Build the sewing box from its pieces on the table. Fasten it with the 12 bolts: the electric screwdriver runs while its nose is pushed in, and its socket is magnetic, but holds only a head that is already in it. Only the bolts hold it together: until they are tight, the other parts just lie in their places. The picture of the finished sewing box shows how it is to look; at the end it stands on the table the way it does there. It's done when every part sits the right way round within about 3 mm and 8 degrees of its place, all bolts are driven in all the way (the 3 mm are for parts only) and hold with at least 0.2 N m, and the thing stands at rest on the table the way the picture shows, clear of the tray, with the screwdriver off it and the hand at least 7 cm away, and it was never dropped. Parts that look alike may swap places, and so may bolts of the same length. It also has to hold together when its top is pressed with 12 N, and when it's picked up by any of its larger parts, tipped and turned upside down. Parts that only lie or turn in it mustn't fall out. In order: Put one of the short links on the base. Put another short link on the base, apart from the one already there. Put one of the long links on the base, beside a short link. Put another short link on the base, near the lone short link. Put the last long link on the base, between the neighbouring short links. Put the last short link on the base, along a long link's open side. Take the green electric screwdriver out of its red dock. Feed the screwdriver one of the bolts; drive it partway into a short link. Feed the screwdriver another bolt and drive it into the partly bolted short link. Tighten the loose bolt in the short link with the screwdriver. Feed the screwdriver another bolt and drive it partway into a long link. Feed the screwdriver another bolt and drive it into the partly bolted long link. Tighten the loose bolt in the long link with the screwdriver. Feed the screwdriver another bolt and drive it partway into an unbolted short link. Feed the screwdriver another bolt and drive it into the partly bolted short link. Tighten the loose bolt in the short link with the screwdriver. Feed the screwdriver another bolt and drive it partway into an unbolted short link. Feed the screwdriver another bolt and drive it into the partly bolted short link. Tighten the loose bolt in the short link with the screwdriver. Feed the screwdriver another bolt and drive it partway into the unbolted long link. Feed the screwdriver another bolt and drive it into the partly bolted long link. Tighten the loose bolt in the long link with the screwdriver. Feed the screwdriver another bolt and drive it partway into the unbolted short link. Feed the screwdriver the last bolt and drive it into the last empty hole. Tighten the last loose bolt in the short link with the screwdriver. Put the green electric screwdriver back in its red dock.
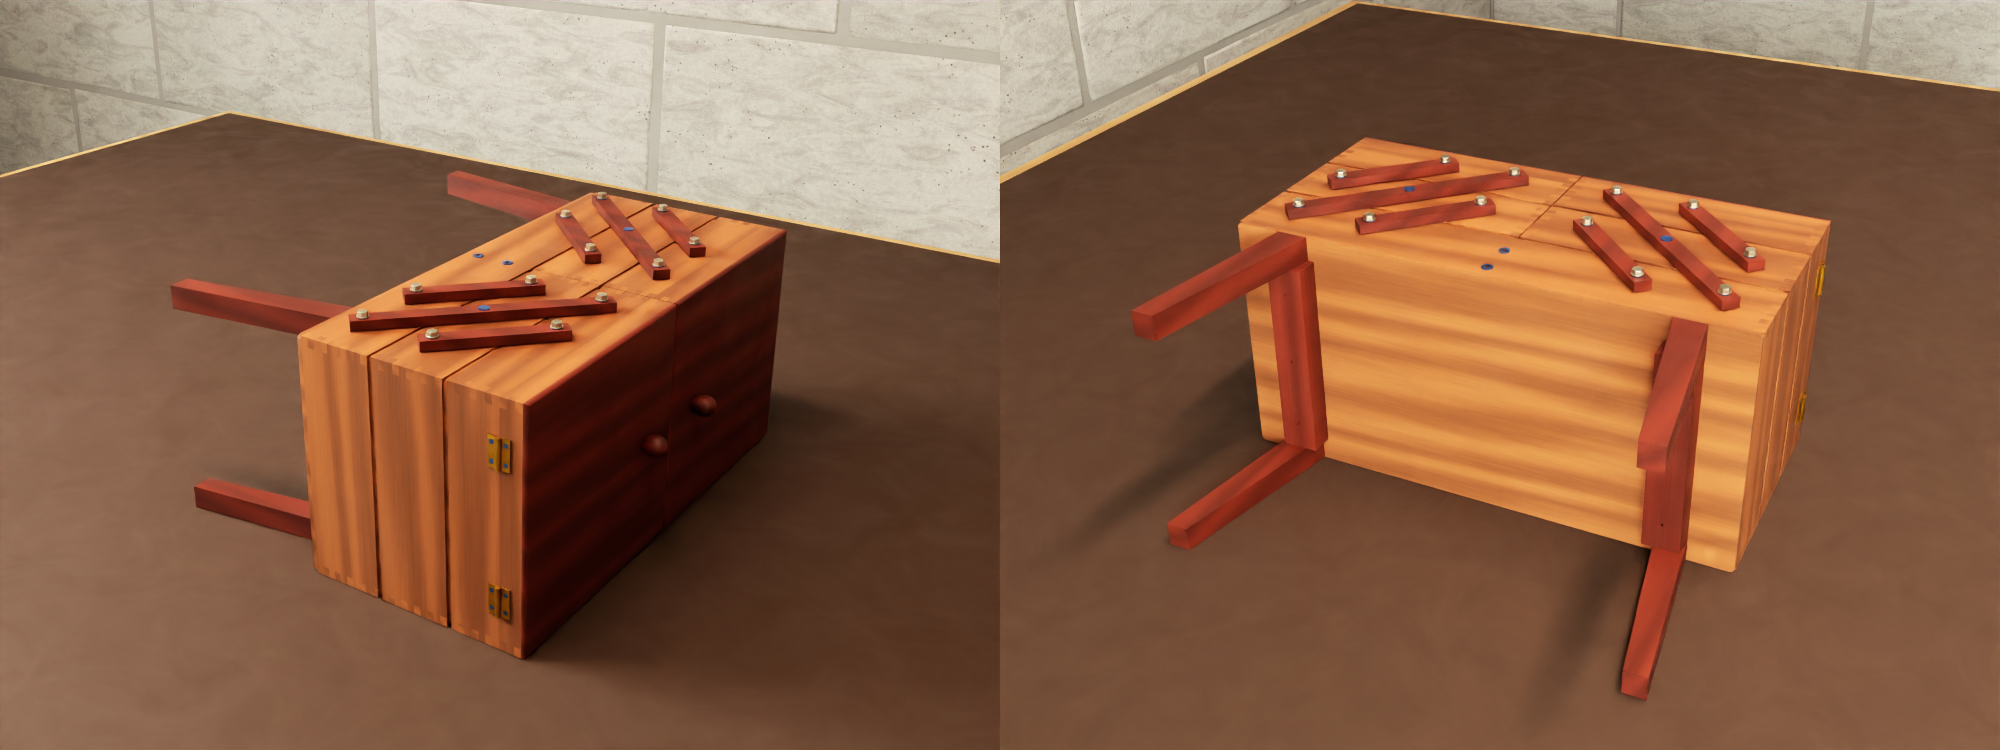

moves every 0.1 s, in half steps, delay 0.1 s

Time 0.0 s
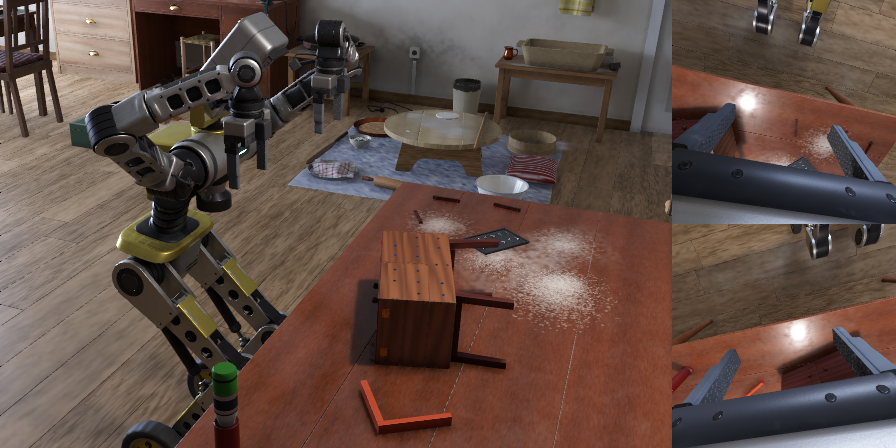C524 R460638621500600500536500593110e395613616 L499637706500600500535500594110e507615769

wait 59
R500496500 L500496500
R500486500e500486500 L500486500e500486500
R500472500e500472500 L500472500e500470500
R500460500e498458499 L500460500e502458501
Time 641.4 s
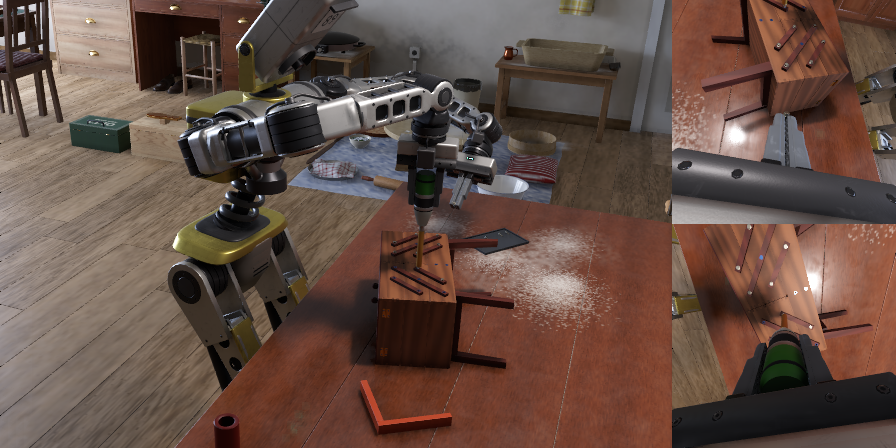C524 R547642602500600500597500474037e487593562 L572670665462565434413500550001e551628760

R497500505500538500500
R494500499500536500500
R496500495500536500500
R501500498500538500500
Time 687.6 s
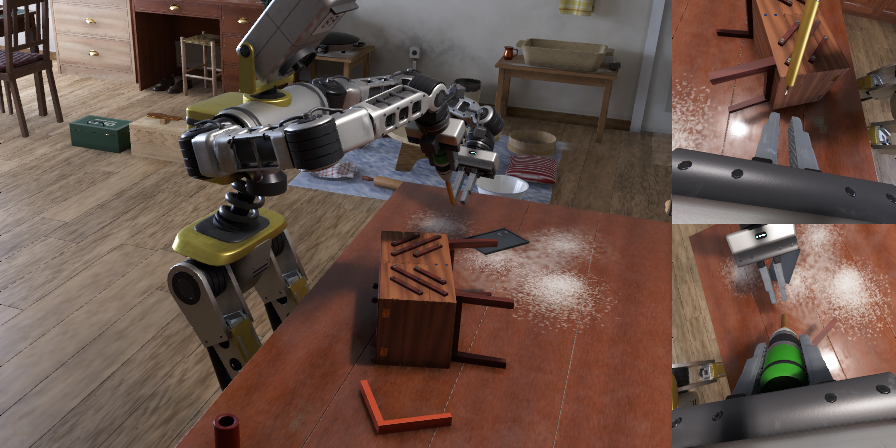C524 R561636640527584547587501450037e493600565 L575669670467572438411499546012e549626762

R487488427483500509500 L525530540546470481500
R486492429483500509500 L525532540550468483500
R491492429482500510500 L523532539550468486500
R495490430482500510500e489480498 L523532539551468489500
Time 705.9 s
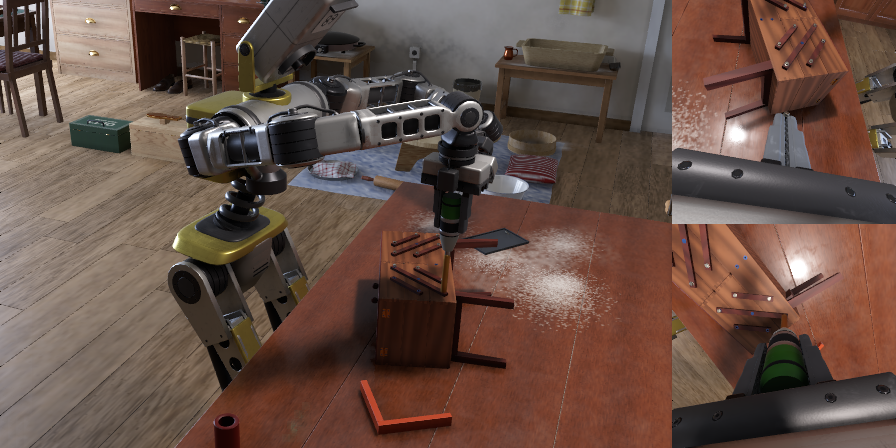C524 R557644579500600500587500450037e488598560 L572670666463566434413500549001e551628760

L501500498
hold
hold
hold
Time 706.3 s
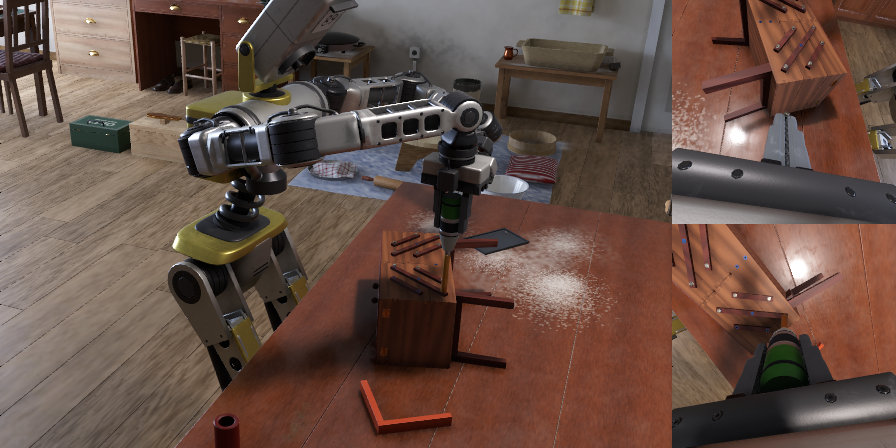C524 R557644579500600500587500450037e488598560 L572670665462565434413500550001e551628760

hold
hold
R500504500
R502496501
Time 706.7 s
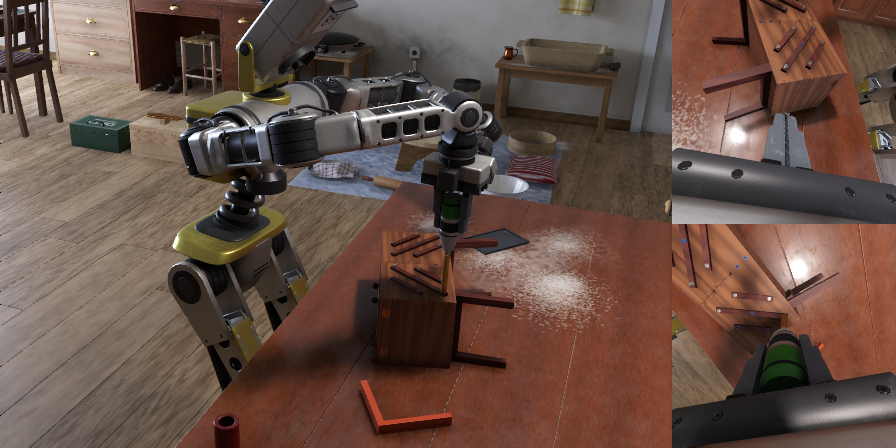C524 R557644579500600500587500450037e488597560 L572670665462565434413500550001e551628760

R502496501
R500498500
hold
hold
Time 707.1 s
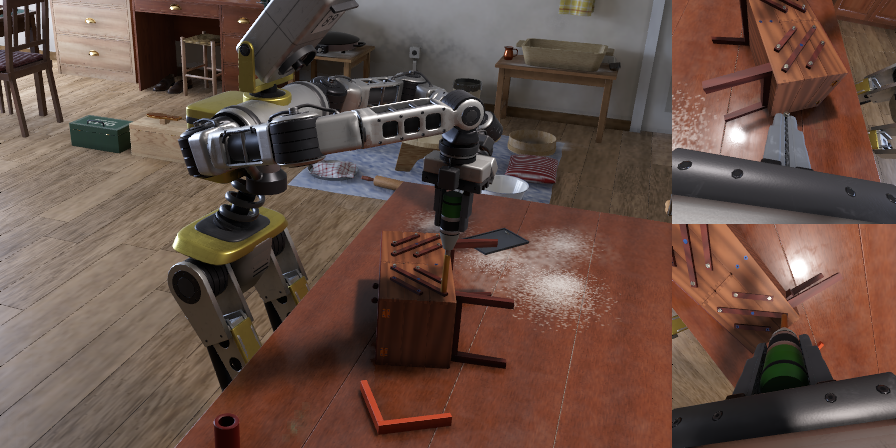C524 R557644579499600500587501450037e488597560 L572670665462565434413500550001e551628760

hold
hold
hold
hold
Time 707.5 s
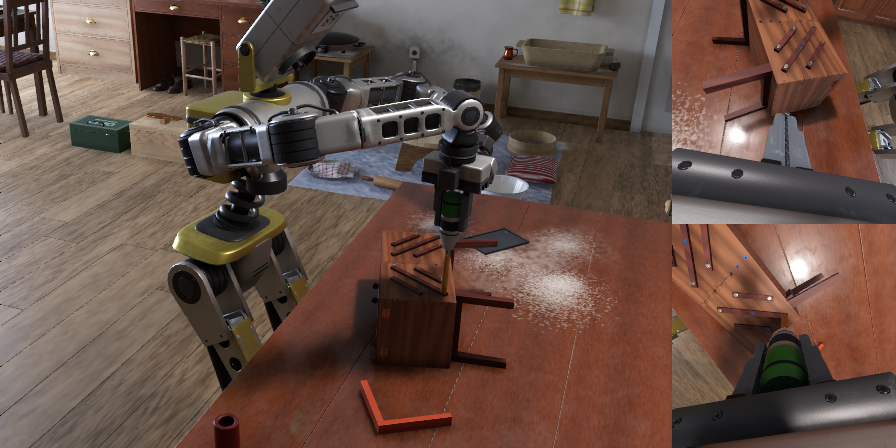C524 R557644579499600500587501450037e488597560 L572670665462565434413500550001e551628760

hold
hold
R500498500500494500500
R500498500500488500500
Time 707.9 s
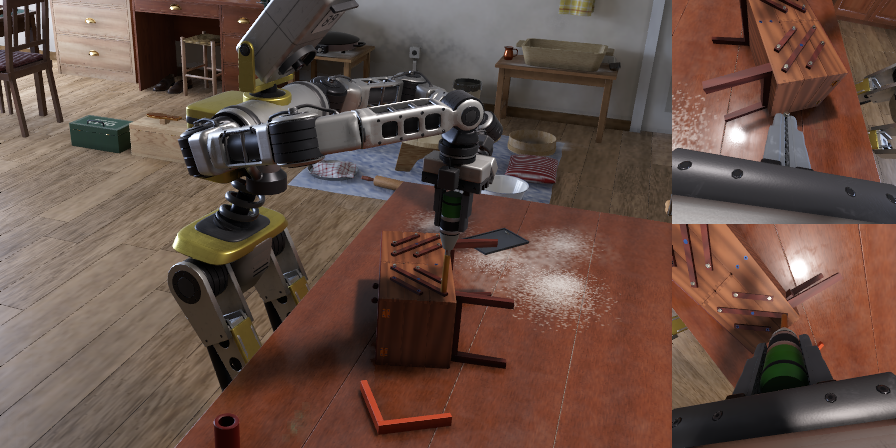C524 R557644579499600500587501450037e488597560 L572670665462565434413500550001e551628760

R500492500500490500500
R500482500
R500480500
hold
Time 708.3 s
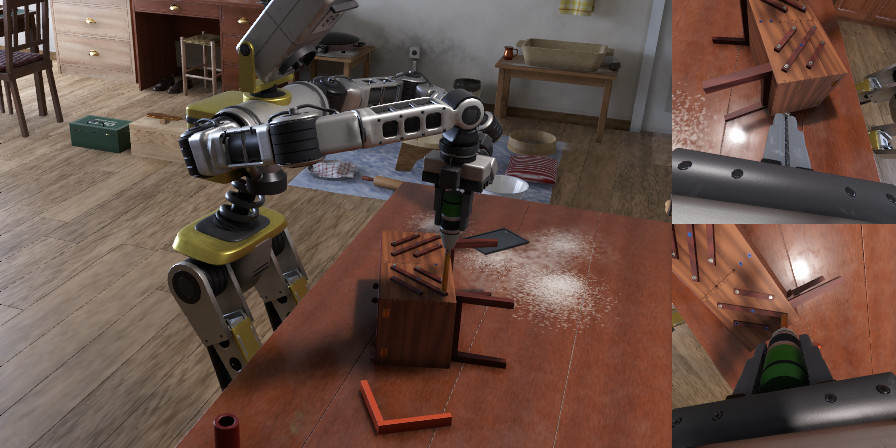C524 R557642579499600500590501455037e488597561 L572670665462565434413500550001e551628760

hold
hold
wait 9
R500494500
R497486501
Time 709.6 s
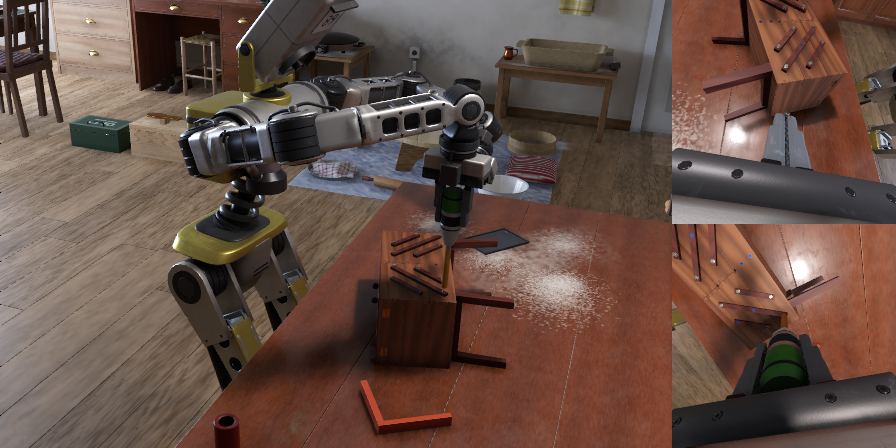C524 R557641579499600500589501455037e488596561 L572670665462565434413500550001e551628760

R489480510
R477476523
R462476536500502500500
R455480545500504500500e471478490
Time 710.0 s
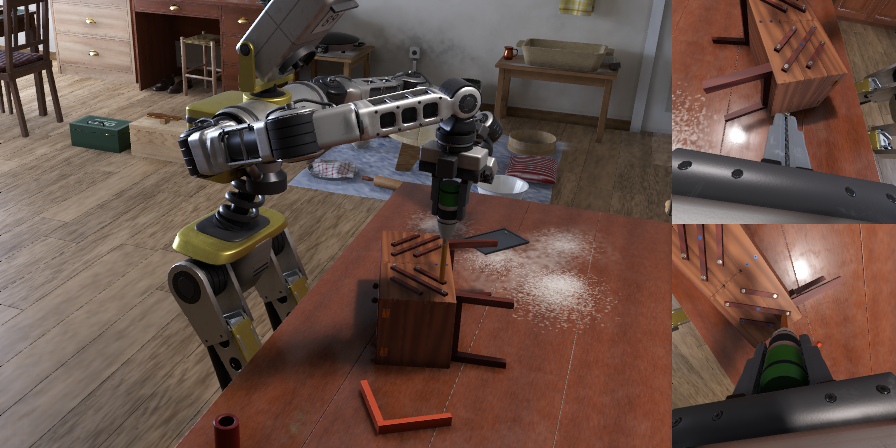C524 R553637582500600500589500455037e485594560 L572670665462565434413500550001e551628760

R450488552500506500500
R450494556
R450494556500504500500
R450494552500504500500
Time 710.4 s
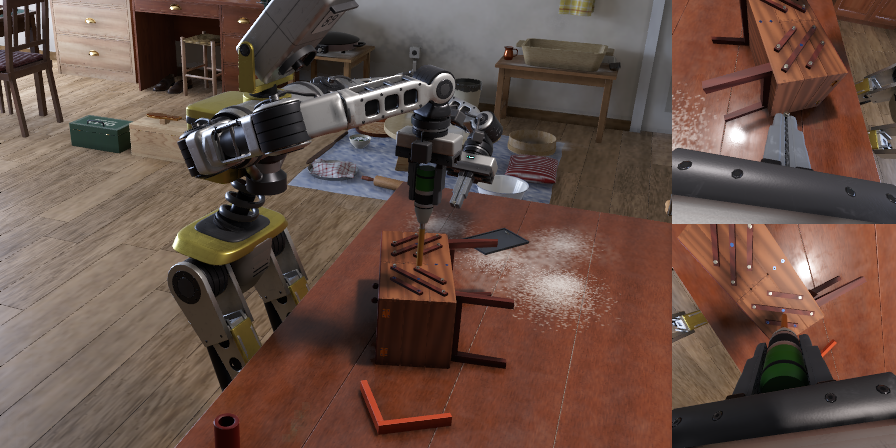C524 R543635593500600500588500452037e480590558 L572670665462565434413500550001e551628760

R458494543
R470494531502502501500
R484496519
hold
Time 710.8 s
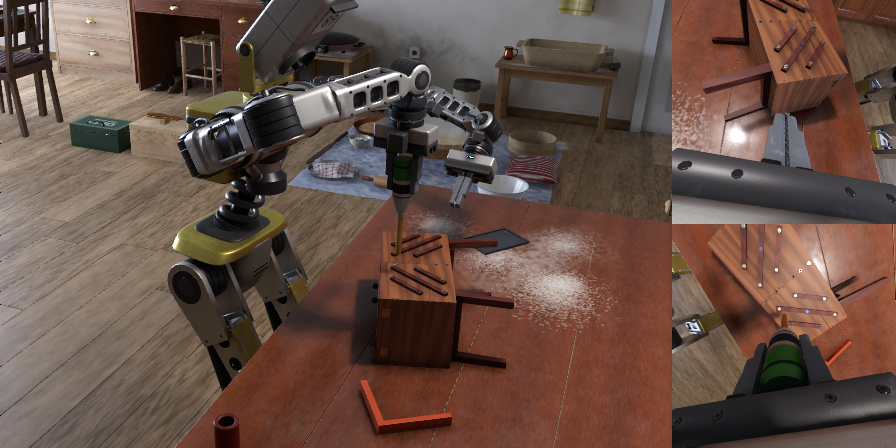C524 R535635601500600500587500450037e478589557 L572670665462565434413500550001e551628760

R499498502
hold
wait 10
R500498500500498500500
R501502503500492500500
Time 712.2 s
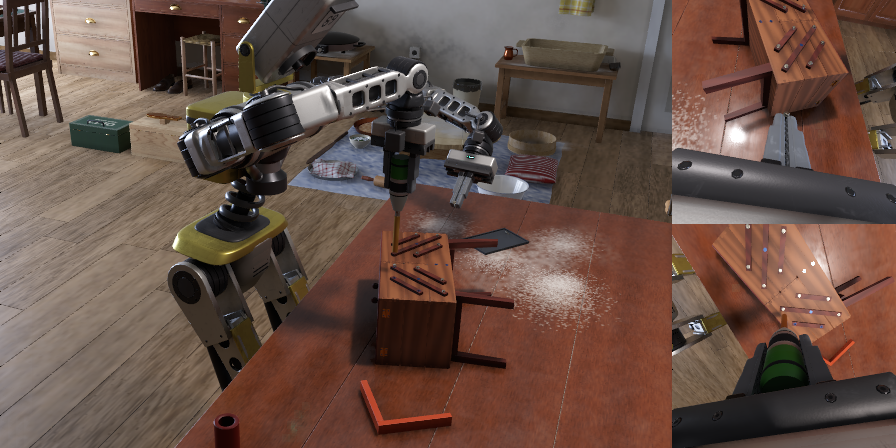C524 R535635602500600500587500450037e478589557 L572670665462565434413500550001e551628760

R501508505500482500500
R501514505500472500500
R500518504500466500500e504508500
R499520506500464500500
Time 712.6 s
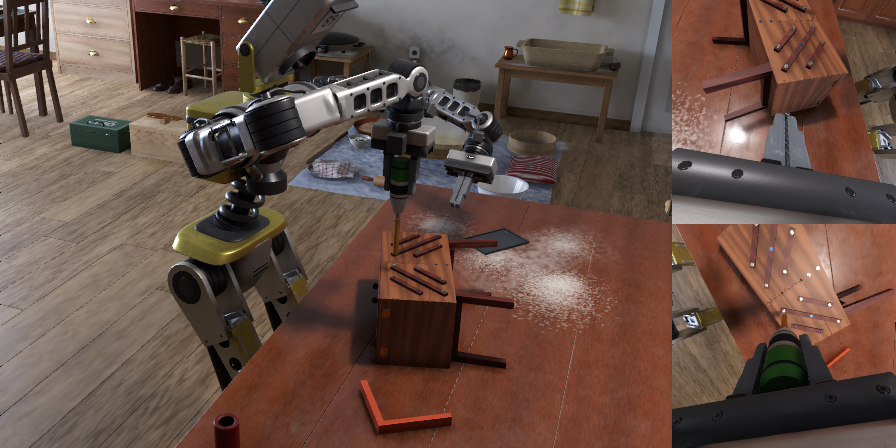C524 R535637603500600500593500464037e479591557 L572670665462565434413500550001e551628760

R497518505500464500500
R500514504500472500500
R501508503500482500500
R501506503500490500500
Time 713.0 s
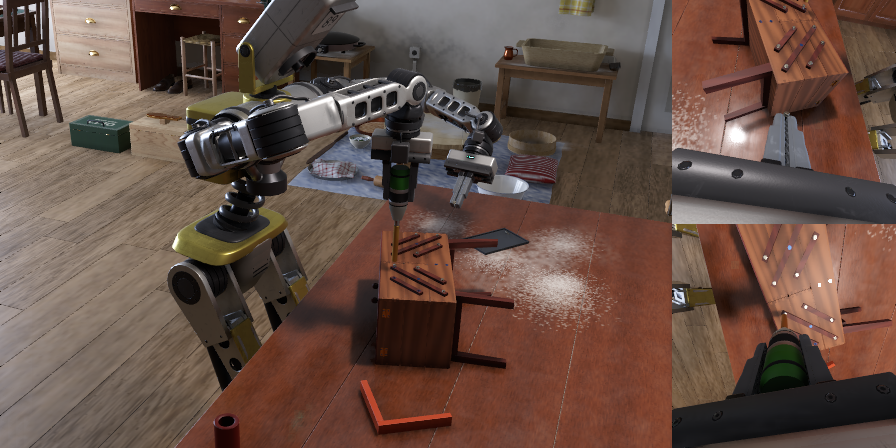C524 R535641604500600500599500487037e480593557 L572670665462565434413500550001e551628760

R499504502
R496504502
R497502501500506500500
R502500497500520500500
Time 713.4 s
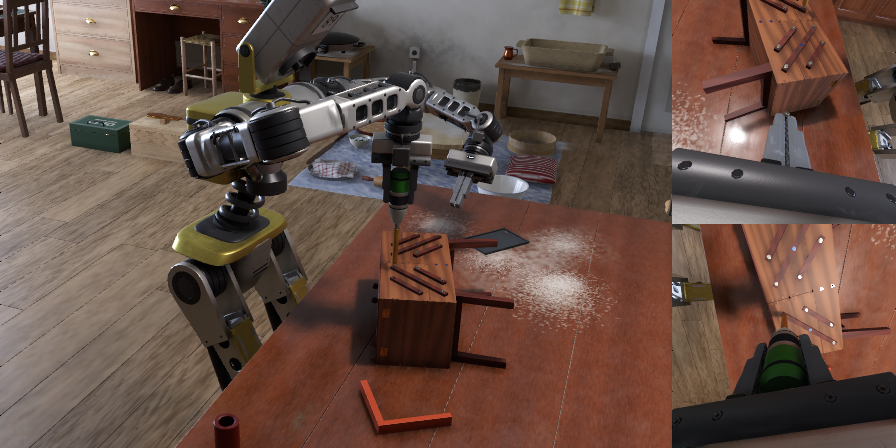C524 R534642604500600500599500489037e480594556 L572670665462565434413500550001e551628760

R507500497500532500500
R506502501500536500500
R501500505500536500500
R497498501500538500500
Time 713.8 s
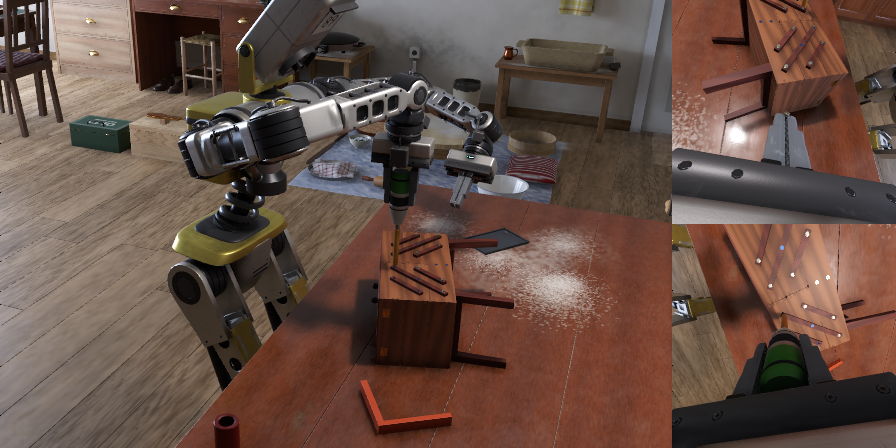C524 R535643604499600500594501467037e481593557 L572670665462565434413500550001e551628760

R496496495501538498500
R498498496500536500500e493488500
R502498501499536502500
R502500501499538502500
